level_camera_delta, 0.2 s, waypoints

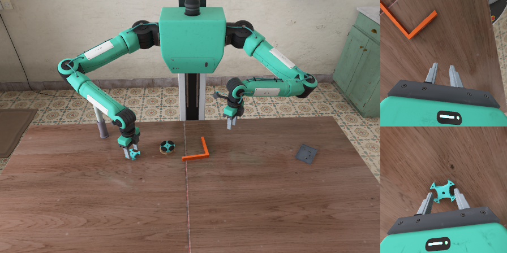R -286 963 930, 0 100 0, 42 0 91, 54. L 196 853 1002, 0 100 0, 59 0 81, 31. Base. Camera 989, 0 65 76, 100 0 0

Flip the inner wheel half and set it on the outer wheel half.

R499508500 L500500500 B500500500
